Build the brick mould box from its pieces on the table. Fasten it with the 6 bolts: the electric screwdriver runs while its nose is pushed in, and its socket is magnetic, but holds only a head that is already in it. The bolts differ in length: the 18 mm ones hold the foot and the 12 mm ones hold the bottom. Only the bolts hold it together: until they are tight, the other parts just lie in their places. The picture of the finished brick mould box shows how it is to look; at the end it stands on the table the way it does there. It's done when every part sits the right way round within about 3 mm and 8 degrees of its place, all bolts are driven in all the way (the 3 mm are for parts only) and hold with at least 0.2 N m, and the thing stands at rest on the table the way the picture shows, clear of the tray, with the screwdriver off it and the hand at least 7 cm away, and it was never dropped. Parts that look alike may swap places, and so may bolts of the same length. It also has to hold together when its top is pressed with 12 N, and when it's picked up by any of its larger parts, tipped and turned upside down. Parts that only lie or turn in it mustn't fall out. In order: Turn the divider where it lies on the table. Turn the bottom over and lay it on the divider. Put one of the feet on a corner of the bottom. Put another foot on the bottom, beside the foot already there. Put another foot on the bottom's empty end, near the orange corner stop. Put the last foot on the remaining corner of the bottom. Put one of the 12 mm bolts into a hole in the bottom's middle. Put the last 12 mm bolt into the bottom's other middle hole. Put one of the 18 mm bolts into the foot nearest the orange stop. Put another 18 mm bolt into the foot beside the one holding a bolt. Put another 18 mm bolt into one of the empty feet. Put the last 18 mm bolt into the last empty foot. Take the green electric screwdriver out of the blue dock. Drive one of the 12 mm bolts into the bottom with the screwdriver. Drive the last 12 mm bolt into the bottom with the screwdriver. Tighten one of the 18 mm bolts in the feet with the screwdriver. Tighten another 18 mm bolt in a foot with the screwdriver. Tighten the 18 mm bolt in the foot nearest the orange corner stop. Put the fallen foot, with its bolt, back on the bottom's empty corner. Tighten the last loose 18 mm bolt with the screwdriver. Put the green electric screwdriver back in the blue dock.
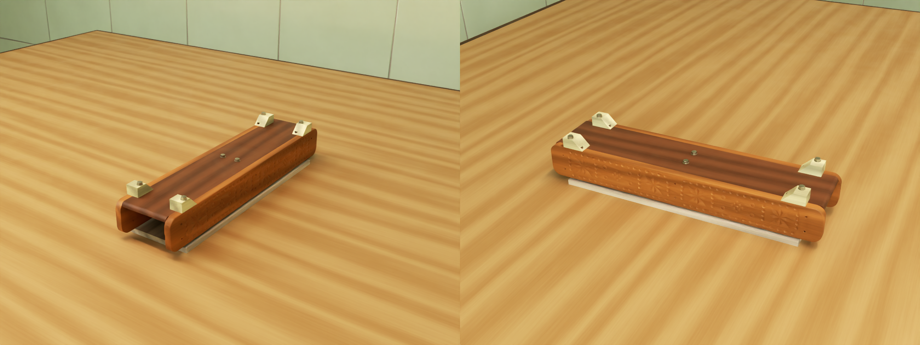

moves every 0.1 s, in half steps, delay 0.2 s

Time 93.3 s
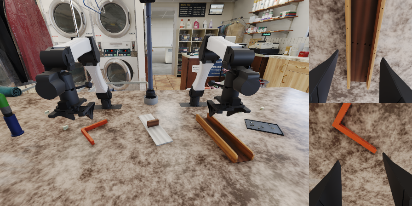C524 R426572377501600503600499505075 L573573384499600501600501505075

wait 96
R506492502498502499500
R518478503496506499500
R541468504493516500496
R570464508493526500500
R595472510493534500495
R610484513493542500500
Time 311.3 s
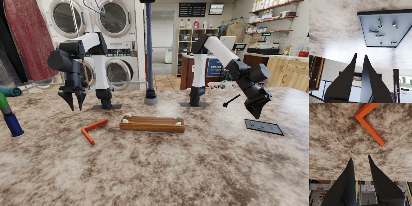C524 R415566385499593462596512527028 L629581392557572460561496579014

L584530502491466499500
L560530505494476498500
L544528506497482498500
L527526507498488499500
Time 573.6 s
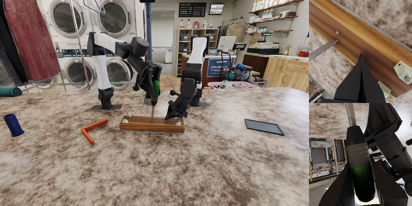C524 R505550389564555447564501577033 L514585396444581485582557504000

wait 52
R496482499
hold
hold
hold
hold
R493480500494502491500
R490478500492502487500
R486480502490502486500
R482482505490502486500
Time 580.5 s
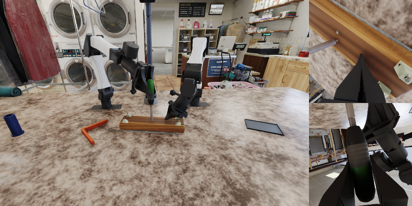C524 R500549392570540441564500577033 L514585396444581485582557504000

hold
hold
hold
hold
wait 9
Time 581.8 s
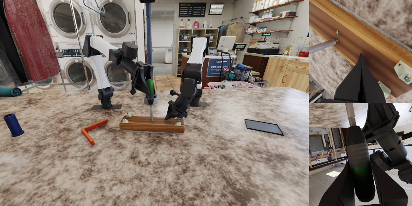C524 R500549392571539441564500577033 L514585396444581485582557504000

hold
hold
hold
hold
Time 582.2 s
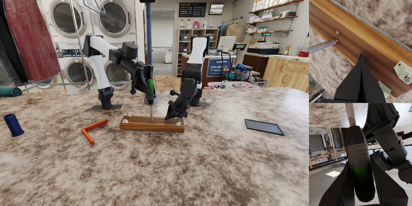C524 R500549392571539441564500577033 L514585396444581485582557504000

hold
hold
hold
hold
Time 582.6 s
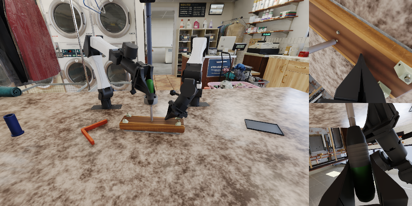C524 R500549392571539441564500577033 L514585396444581485582557504000

hold
hold
hold
hold
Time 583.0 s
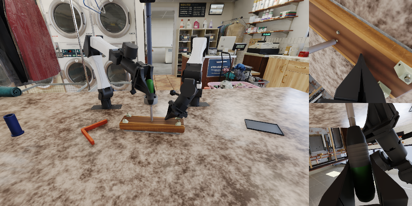C524 R500549392571539441564500577033 L514585396444581485582557504000

hold
hold
hold
hold
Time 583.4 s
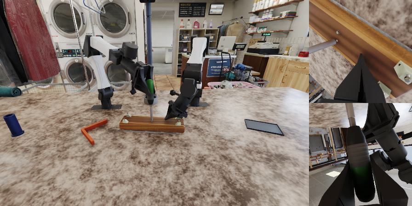C524 R500549392571539441564500577033 L514585396444581485582557504000

hold
hold
hold
hold
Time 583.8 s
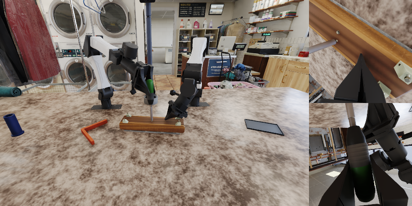C524 R500549392571539441564500577033 L514585396444581485582557504000

hold
hold
hold
hold
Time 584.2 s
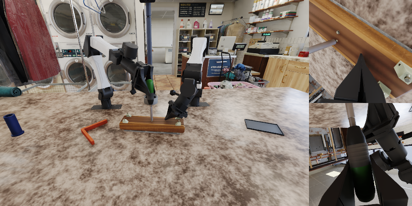C524 R500549392571539441564500577033 L514585396444581485582557504000

hold
hold
hold
hold
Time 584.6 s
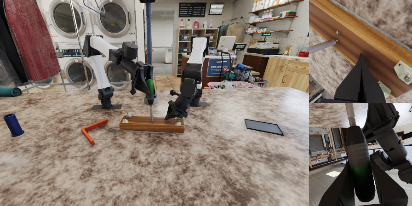C524 R500549392571539441564500577033 L514585396444581485582557504000

hold
hold
hold
hold
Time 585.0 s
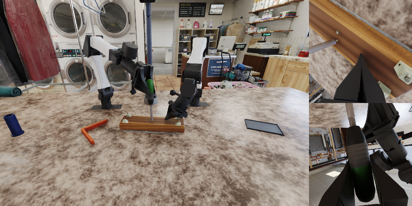C524 R500549392571539441564500577033 L514585396444581485582557504000

hold
hold
hold
hold
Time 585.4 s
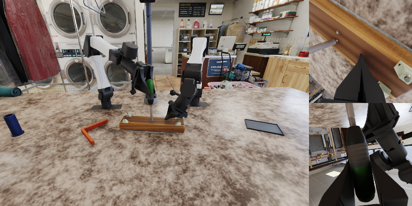C524 R500549392571539441564500577033 L514585396444581485582557504000

hold
hold
hold
hold
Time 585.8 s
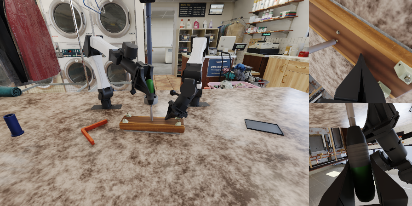C524 R500549392571539441564500577033 L514585396444581485582557504000

hold
hold
hold
hold
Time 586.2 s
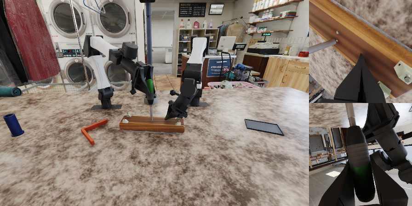C524 R500549392571539441564500577033 L514585396444581485582557504000

hold
hold
R495500504
R496508502503500502500
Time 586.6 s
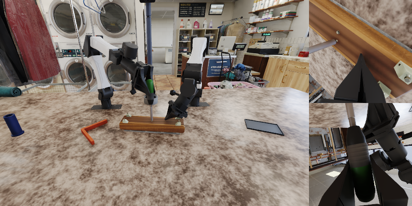C524 R500549392571539441564500577033 L514585396444581485582557504000

R496518502505500506500
R488542506511500512500
R478568514520500521500
R472590519525500527500
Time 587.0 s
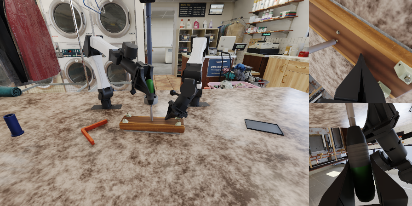C524 R500549392571540441564500577033 L514585396444581485582557504000

R466608525529502532500
R464610526530502533500
R464610526
hold
